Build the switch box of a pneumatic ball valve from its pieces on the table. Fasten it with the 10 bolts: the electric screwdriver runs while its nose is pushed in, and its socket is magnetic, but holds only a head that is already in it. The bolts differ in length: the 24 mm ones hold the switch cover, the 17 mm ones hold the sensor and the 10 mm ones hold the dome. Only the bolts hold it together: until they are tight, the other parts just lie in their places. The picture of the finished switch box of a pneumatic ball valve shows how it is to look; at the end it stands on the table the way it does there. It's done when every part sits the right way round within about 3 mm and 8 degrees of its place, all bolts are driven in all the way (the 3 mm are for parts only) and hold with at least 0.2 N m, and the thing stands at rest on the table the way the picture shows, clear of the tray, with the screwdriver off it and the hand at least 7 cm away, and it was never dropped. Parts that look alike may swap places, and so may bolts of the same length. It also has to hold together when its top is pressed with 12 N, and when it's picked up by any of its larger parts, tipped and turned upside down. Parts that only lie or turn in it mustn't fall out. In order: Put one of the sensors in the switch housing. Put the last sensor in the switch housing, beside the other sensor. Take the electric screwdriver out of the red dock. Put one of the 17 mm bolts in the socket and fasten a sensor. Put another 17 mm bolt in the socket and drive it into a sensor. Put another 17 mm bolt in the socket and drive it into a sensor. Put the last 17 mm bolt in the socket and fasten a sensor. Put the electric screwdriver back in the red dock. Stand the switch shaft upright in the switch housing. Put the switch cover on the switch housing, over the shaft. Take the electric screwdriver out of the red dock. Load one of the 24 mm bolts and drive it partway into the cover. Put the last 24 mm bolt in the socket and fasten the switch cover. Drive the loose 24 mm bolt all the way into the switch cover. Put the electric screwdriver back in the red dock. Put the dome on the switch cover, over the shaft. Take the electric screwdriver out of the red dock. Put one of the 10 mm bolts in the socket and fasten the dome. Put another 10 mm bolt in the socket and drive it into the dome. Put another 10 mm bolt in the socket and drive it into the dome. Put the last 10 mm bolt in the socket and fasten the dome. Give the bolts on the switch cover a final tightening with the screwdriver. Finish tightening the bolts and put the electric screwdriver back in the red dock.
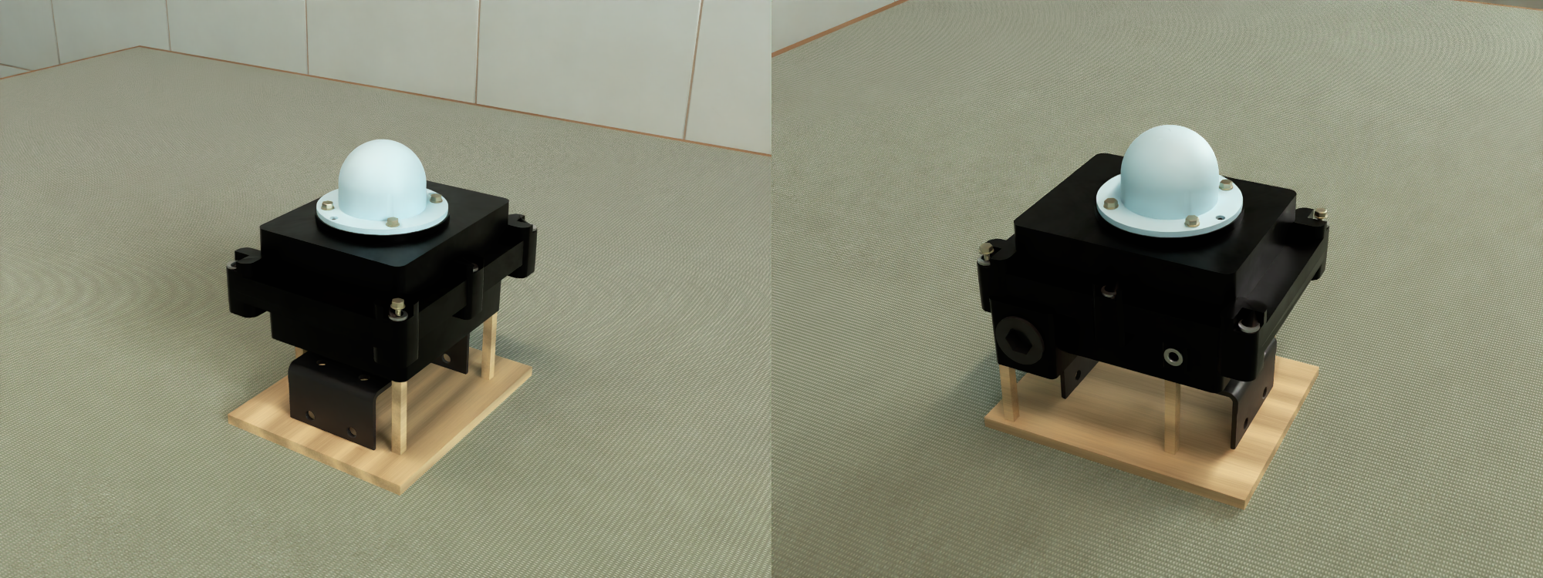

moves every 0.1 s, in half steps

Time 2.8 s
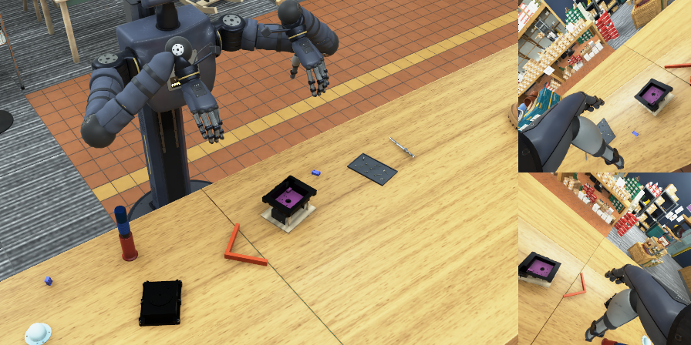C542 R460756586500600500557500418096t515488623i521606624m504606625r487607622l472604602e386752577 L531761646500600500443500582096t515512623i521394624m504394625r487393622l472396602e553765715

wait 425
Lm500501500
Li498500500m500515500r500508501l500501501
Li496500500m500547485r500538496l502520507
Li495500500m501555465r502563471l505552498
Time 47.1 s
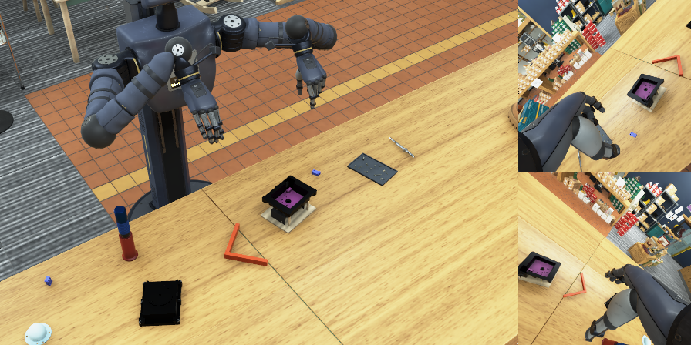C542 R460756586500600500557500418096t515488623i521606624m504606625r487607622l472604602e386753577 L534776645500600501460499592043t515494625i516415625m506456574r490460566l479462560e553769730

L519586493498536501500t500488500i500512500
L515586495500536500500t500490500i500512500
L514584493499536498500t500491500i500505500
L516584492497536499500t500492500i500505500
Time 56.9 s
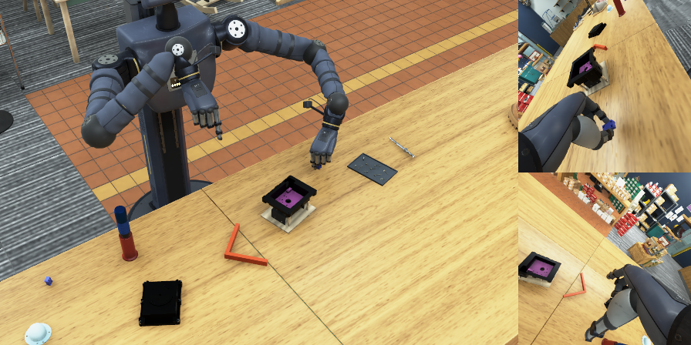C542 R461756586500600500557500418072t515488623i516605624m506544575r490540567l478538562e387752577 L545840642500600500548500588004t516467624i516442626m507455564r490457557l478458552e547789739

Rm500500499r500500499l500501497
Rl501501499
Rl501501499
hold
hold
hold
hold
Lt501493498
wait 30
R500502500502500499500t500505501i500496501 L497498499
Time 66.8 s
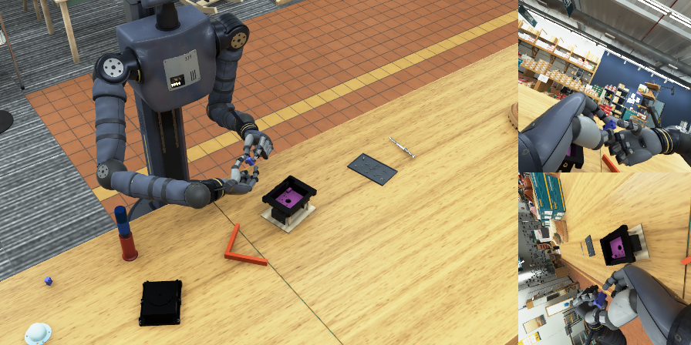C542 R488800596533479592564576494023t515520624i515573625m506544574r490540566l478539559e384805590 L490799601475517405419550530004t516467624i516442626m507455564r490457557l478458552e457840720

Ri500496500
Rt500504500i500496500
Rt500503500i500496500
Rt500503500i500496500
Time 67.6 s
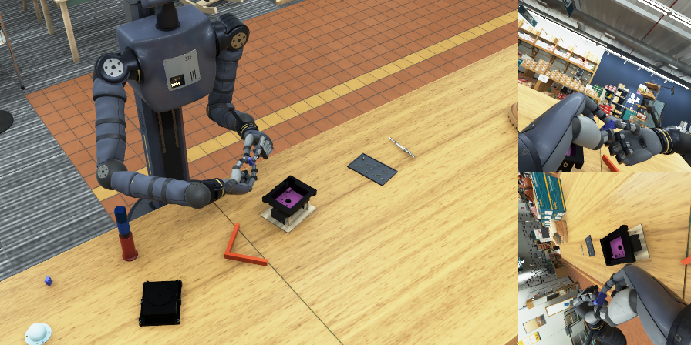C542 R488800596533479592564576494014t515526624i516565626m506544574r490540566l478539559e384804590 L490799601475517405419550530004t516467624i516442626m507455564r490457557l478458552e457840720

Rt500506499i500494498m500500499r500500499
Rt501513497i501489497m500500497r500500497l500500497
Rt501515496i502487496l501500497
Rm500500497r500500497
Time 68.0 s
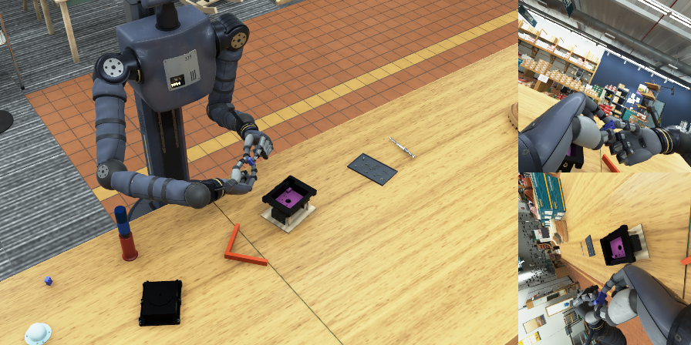C542 R488800596533479592564576494011t516528624i516564625m506544572r490540563l479539557e384804590 L490799601475517405419550530004t515467624i516442626m507455564r490457557l478458552e457840720

Rt501514496i502487496m500500497r500500497l501501498
Rm500500497l501501498
Ri502486496m500500497r500500497l500500498
Rm500500497r500500497l500500498 Lt502493498
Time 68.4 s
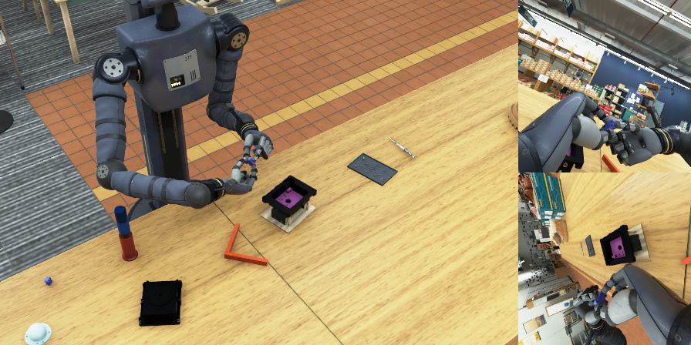C542 R488800596533479592564576494011t516528624i516564625m506544568r490540560l479540554e384804590 L490799601475517405419550530004t515467624i516442626m507455564r490457557l478458552e457840720

Rm500500497l500500498
Rm500500497r500501497l500501498
Rm500500497l500501498
hold
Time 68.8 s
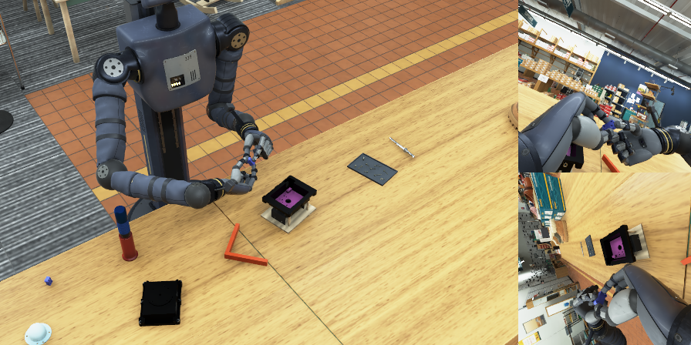C542 R488800596533479592564576494011t516528624i516564625m507544564r490541557l478541552e384804590 L490799601475517405419550530004t516467624i516442626m507455564r490457557l478458552e457840720

Rm500501498r500501499l500501499
hold
Rr499502499
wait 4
Lt501495499i500505498
Lt500499500i500501500e507500501
Lt500501500i500499500
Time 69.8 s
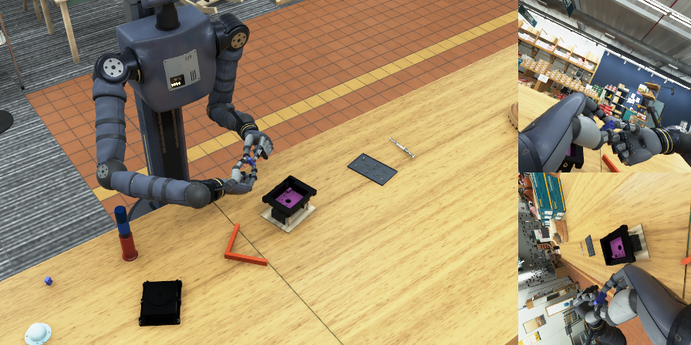C542 R488800596533479592564576494011t516528624i516564625m507545563r490542556l478542551e384804590 L490799601475517405419550530004t515467624i516441626m507455564r490457557l478458552e457840720

Lt500502500i500498500
Lt501504500i500497500
Rt501513497 Lt500505500i499493500m500500501r500500501l500500501
Lt500507500i499491500m500500502r500500503
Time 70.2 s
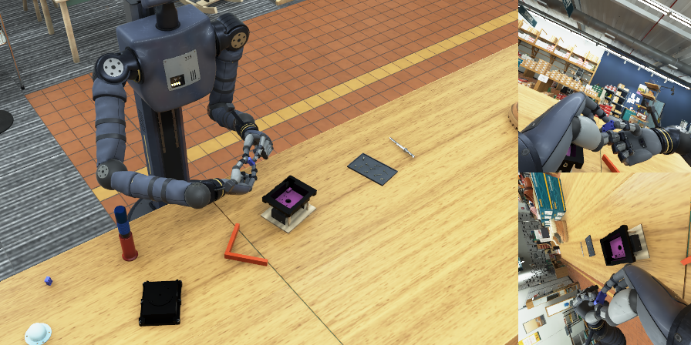C542 R488800596533479592564576494011t515528624i516564625m507545563r490542556l478542551e384804590 L490799601475517405419550531010t516471625i516437626m507455564r490457557l478458552e458840721

Lt499504500i499493499m500502505r500502506l501502503
Lt500502500m500501504r500501504l501501503
Lm500502505r500500503l501502505
L502500504m500501504r500500502
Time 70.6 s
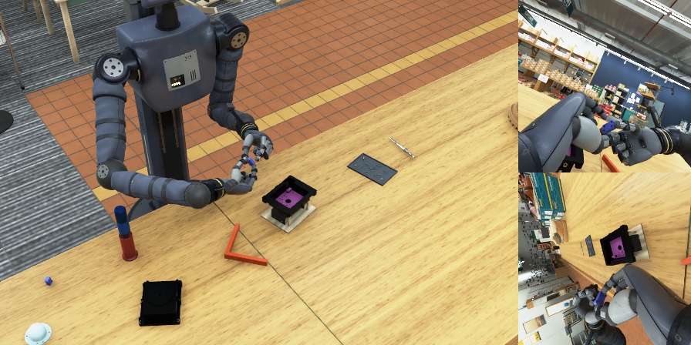C542 R488800596533479592564576494011t515528624i516564625m507545563r490542556l478542551e384804590 L490799601475517405419550531017t515475625i515431625m507456569r490458562l478460556e458840721

L504500514i500501500m500501504r500500502e517504516
L507498525i500501500l500500502e527504529
L511494537r500501501e529502537
L511490541m499499501r500501501
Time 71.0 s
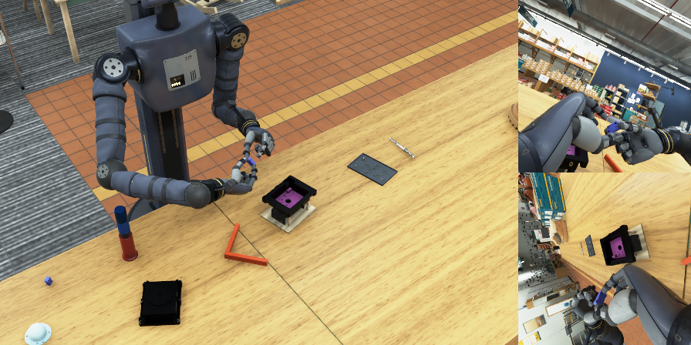C542 R488800596533479592564576494011t515528624i516564625m507545563r490542556l478542551e384804590 L491798606475517405419550530016t515475625i515431625m507458573r490459564l478461559e462841726

L509492533r500501501
L506494522m500499501r500501501
L503498512
L502500504
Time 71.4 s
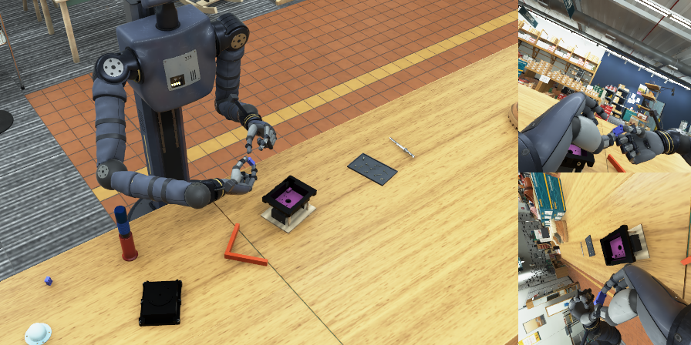C542 R488800596533479592564576494011t515528624i516564625m507545563r490542556l478542551e384804590 L493797611475517405419550531017t515475625i515431625m506457574r490460566l478461559e464841731

hold
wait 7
Rt502514496 L500500500
hold
hold
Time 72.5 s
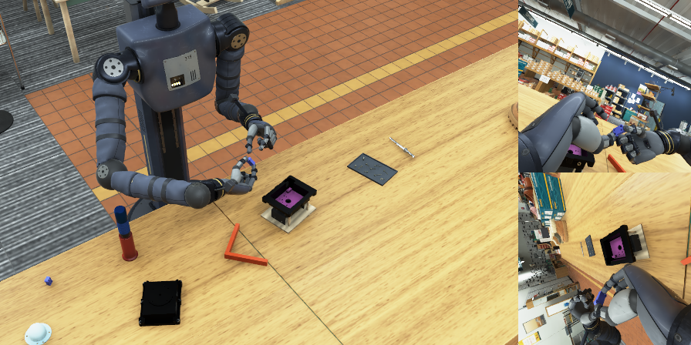C542 R488800596533479592564576494011t516528624i516564625m507545563r490542556l478542551e384804590 L493797611475517405419550530017t515475625i515431625m507457574r490460566l478461559e464841731

hold
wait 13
Rt501512497i501488496
R504502498496498502500t501510498i501490497 L512498503504500498500
R507504497489496501500t501508498i501492498 L528496507511502495500
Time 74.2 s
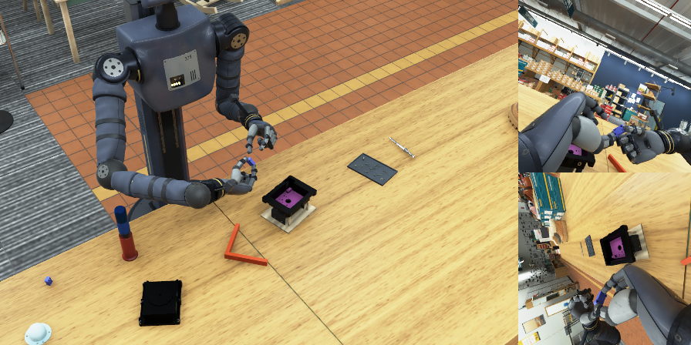C542 R488800596533480592564577494012t516528624i515564625m507545563r490542556l478542551e385804590 L494797611475518405419550531017t515475625i515431625m507457574r490460566l478461559e465841731

R516506497478494501500t501507498i501493498 L544492513519504493500e594500507
R524510495470494503500i501494498 L556488516526506490500
R527508492466492503500t500506499m500500501r500500501 L563484517529506486500
R524506491464492504500i500495499l501499501 L563482517531506485500
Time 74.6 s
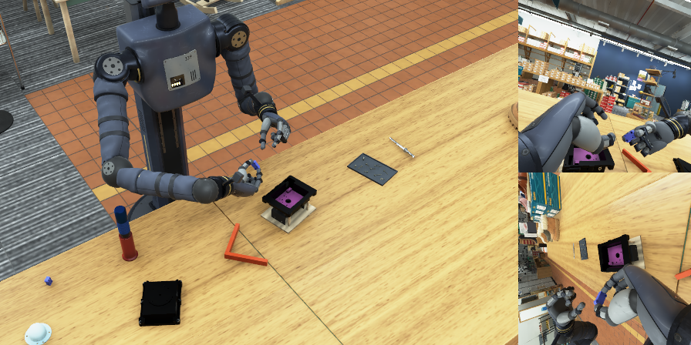C542 R493803595528499596564575482012t516528624i516564625m507545563r490542556l478542551e391799587 L505795615474537411425550543017t515475625i515431625m507457574r490460566l478461559e490839732

R523506492463492502500t500505499m500499502r500500502 L560482514531508485500
R521508492463492502500l501499502 L558484515533508485500e630440503
R522506494463492502500m500500502 L558486515533506485500
R522506496463492502500r500500501 L558488515533506485500
